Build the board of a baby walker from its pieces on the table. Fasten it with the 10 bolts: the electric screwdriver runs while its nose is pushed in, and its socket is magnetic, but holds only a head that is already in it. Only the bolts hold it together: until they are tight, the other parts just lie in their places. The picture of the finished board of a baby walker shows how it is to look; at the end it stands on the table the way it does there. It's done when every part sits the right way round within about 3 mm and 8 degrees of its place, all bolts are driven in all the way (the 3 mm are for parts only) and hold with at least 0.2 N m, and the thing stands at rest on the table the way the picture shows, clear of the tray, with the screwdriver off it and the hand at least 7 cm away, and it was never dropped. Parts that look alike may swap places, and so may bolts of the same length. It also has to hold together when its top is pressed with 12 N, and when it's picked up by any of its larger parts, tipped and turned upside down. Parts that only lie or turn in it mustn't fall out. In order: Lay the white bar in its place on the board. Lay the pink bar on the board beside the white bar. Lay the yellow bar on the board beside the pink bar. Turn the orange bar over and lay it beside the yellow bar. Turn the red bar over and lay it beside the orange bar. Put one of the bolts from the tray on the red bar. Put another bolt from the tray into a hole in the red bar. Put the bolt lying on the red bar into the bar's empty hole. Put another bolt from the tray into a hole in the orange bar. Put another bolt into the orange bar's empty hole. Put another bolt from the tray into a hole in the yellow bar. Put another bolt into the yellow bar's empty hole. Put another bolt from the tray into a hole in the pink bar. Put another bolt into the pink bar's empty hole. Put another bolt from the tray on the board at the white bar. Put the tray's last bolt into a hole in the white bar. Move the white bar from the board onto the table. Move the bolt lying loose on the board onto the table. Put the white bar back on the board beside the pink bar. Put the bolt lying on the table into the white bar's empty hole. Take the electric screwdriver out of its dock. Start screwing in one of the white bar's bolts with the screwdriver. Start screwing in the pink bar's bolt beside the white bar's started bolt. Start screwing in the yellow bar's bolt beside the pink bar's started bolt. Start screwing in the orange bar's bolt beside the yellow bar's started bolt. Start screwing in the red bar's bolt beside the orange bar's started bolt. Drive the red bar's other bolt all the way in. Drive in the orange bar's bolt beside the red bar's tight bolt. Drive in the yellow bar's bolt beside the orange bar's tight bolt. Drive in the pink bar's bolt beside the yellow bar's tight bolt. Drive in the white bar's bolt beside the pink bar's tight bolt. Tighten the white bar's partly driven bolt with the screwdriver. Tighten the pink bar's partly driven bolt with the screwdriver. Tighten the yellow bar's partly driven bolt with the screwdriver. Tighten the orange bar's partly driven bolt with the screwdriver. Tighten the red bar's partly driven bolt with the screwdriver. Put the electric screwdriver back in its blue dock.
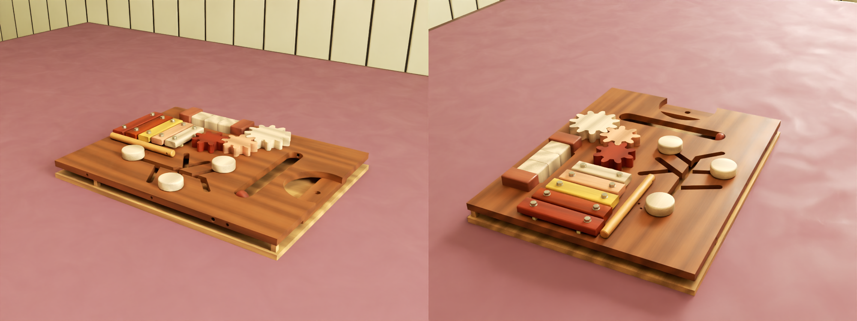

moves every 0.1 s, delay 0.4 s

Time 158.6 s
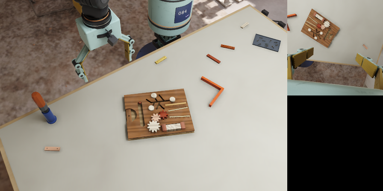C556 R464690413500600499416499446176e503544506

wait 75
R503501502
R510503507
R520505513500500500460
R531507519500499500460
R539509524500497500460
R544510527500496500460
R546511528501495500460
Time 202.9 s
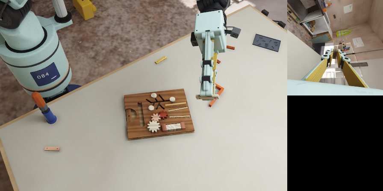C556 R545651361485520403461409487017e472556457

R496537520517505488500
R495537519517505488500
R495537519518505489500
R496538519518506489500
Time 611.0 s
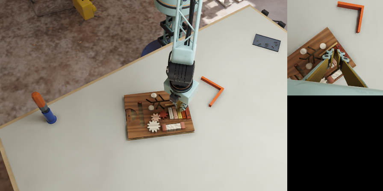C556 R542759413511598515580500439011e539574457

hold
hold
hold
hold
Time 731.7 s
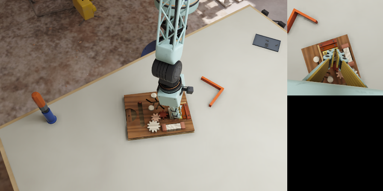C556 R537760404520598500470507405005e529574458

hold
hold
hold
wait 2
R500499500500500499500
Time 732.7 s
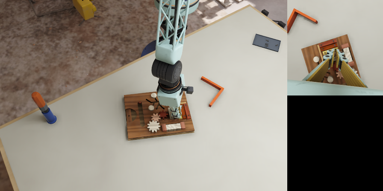C556 R537760404520598500470507405005e529574458

R500500500500500500514
R500500500500500500505
R500500500
hold
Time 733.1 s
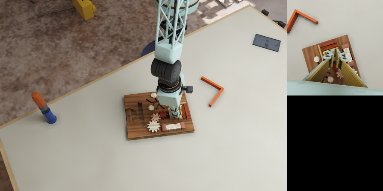C556 R538760404521598500470507405005e529574459

hold
hold
hold
hold
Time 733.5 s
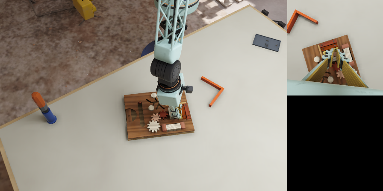C556 R538759404522598500470507405017e528574459

hold
hold
hold
hold
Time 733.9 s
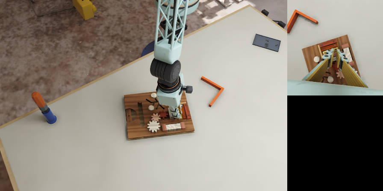C556 R538760404522598500470507405011e528574459

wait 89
R500497500
R501488500
R504477504500500500539
R515469513501501501500
R526468522503501502500
R535475531505501504500
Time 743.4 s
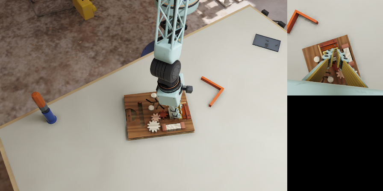C556 R538759404522598500470507405011e528574459

R539484535507502506500
R542491536509503507500
R544494536511504508500
R544497537512504509500
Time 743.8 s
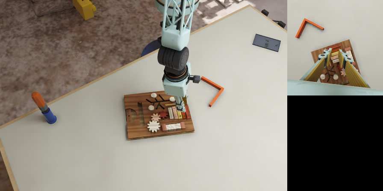C556 R543748408521598501469507405031e533562463

R544500537512504510500
R543502538511503511500
R543503537511503511500
R544503537511504510500
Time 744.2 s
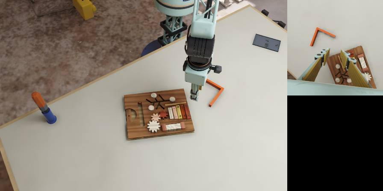C556 R562743424511599511463514408050e550554466

R545503537510504510500
R545502537510504511500
R545501538510504511500
R544501537510504511500
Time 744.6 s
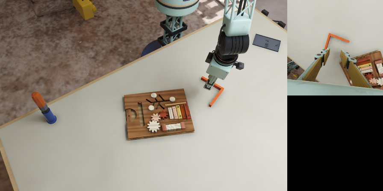C556 R577743438499598522456520412050e571554467

R542502538509504511500
R543502539509504511500
R544501538509504511500
R544500538509503511500
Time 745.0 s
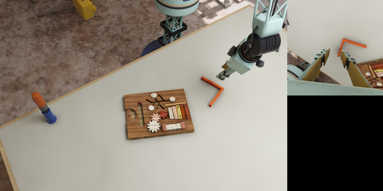C556 R598744455485592536447523419050e593558469

R543502539508503511500
R542502539508504511500
R542503539508504511500
R543503538508503511500
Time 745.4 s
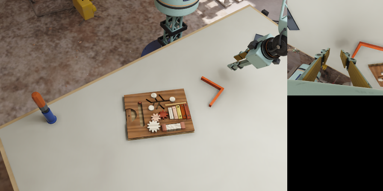C556 R616745471473584547439522424050e615565474

R543504538508503512500
R542504537508503512500
R542504537508504512500
R541504537507503512500
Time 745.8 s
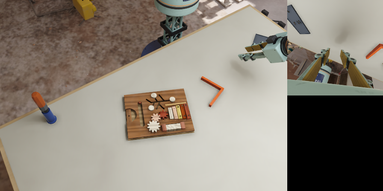C556 R633745487461574555433518429050e635575480

R541504537507503512500
R542505537507503512500
R542507537507503512500
R542510537506502511500
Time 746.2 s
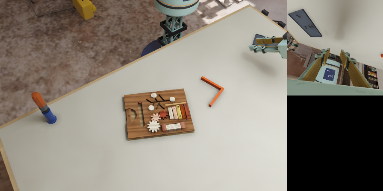C556 R651747502451560563428512432050e654589488

R541515537506502509500
R537521534505502507500
R530527528503503504500
R521530519502503502500
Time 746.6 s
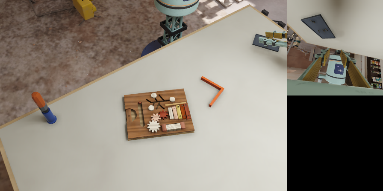C556 R668749517443546568425504434050e670605498

R512528511
R505524505
R501516502
R499509500
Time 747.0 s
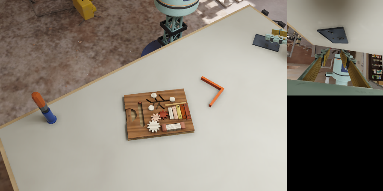C556 R681756529439538569425500434050e682624508

R500503499500501499500
hold
hold
hold
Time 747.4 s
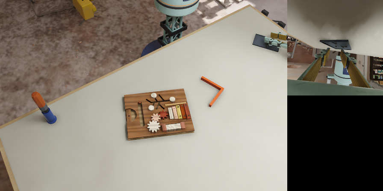C556 R684766532439536571424500435050e684635510

hold
hold
hold
hold
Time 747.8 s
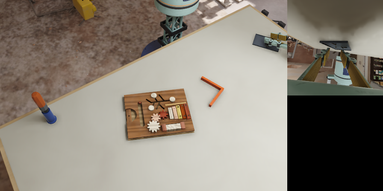C556 R684766532440536571424500436050e683636509

hold
hold
hold
R500500500500500500463
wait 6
R500502500
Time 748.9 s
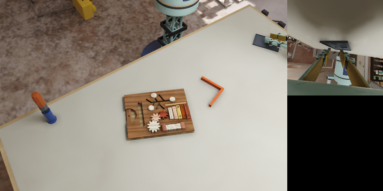C556 R684766532440537571424500436042e683635509

R500504500
R500505500500501500500
R499505501
R499504501
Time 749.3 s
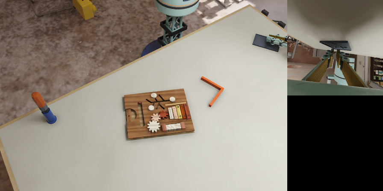C556 R684766532440537571424500436013e683635509

R500503501
R500502500
R499502500
R499501500500500500487
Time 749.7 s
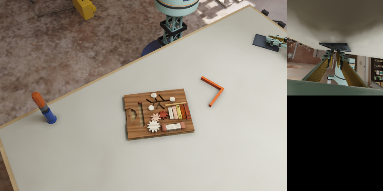C556 R684768532441536572423500436013e683637509

hold
hold
hold
hold
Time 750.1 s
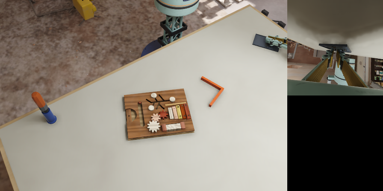C556 R684769532441536572423500436013e683638509

hold
hold
hold
hold
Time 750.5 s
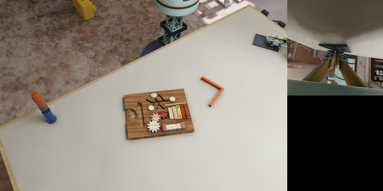C556 R684769532441536572423500436005e683638509

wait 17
R500500500
R499492500
R498483499
R491472492500500498500
R481467484500500496500
R470470474500499493500
R462477468500498491500
R459485465500496488500
R457490464500495485500
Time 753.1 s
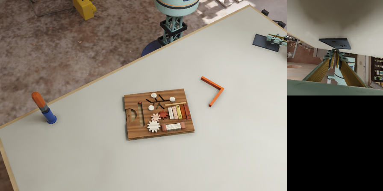C556 R683764532441537572423500436005e682631508

R457493464499494484500
R456495463498493483500
R456496463498492483500
R455497463498491482500
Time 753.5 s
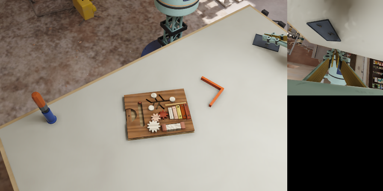C556 R668753519446545571424511435005e671612498

R456498464497491483500
R457497464496491483500
R457497464496491483500
R456498464496491484500
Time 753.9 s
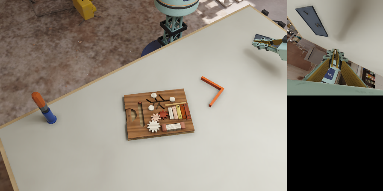C556 R651751505453557567434529430005e656596487

R455499464496490484500
R455500466495490484500
R455500466494489485500
R455499466494489485500
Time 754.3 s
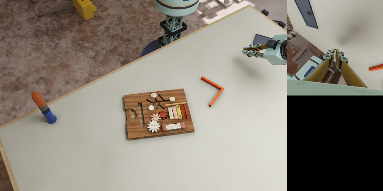C556 R633750490462570561451541423005e638583478

R455498465494489486500
R455497464494489486500
R456499465494489486500
R457500466493489487500
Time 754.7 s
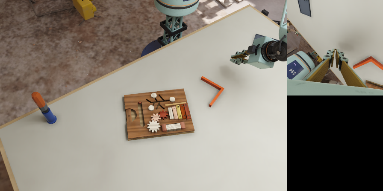C556 R614749476473581553472546416005e618572472

R456501466492488487500
R455500465492488487500
R454499465492488488500
R454498465491488488500
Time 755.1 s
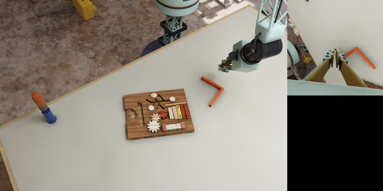C556 R596748462484589543495543410005e596564467

R455498465490488488500
R457498464490488489500
R458499465490488489500
R458500466490489490500
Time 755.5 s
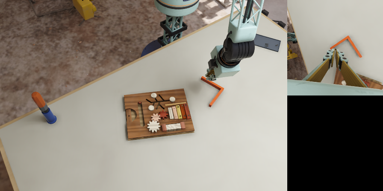C556 R577748448495594533518533407005e575560464

R455502466490490491500
R454505465491491492500
R457508466493493494500
R462512468494495496500
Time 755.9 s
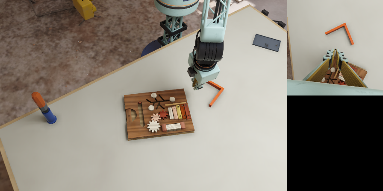C556 R559747434506598521538517409005e554558464

R471515475495497498500
R479519483
R489518490
R497516497
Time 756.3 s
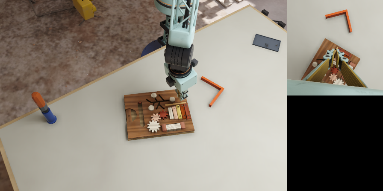C556 R540749420515598512551502414005e535562463

R501510500499500501500
hold
hold
hold
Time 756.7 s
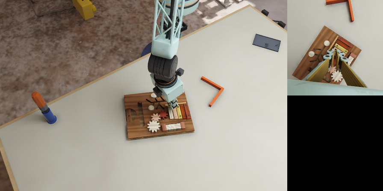C556 R531755412518598509554498416005e527570460

hold
hold
hold
hold
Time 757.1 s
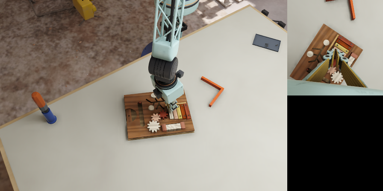C556 R531758412517598508554498416005e527572460

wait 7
R501500500
hold
R501501500
hold
R500502500
hold
hold
hold
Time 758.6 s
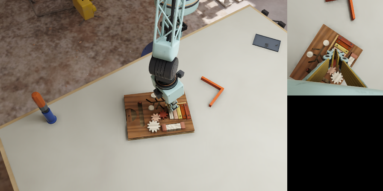C556 R531758412517598508554498416005e527572460

hold
R500501500
hold
hold
hold
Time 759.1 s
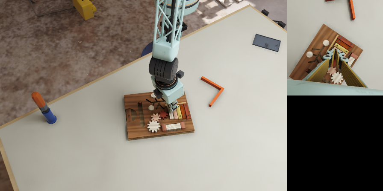C556 R531759412517598508554498416005e527572459

R500501500
hold
hold
hold
hold
